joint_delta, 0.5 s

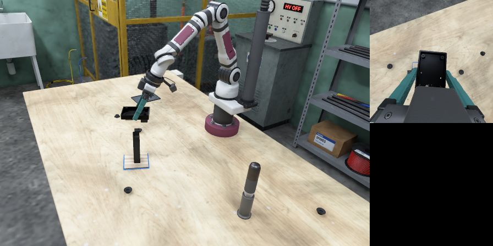R joints -9 19 106 -38 44 46, 456 8 205, 37 -21 -91, -49 -87 0, 71. Camera 830 913 728, -48 -72 -50, -85 52 6

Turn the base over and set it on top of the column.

R464542485509439498494
